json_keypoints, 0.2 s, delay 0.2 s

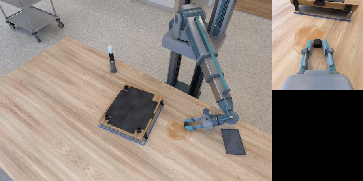R 558 309 21, 45 -78 -43, -86 -50 0, 33. Base. Camera 1215 450 1032, -52 -40 -76, -59 80 -2
{"arm": {"points": [503.6, 402.6, 72.4, 580.9, 322.4, 20.5, 535.5, 295.8, 20.6]}, "base": [0.0, 0.0, 0.000]}

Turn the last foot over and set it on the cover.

{"arm": {"points": [518.6, 378.7, 115.2, 587.3, 321.3, 29.6, 534.0, 290.1, 30.1]}, "base": [0.0, 0.1, 0.000]}
